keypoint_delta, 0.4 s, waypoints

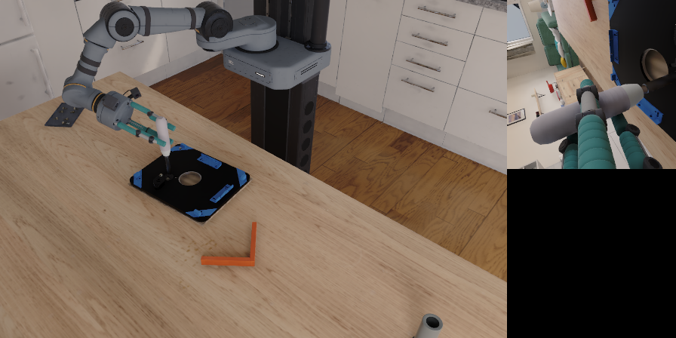R -248 737 1030, 89 28 -37, -41 83 -37, 45. Base. Camera 1651, 0 64 77, 100 0 0

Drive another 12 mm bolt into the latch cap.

R500505500494514496506490506
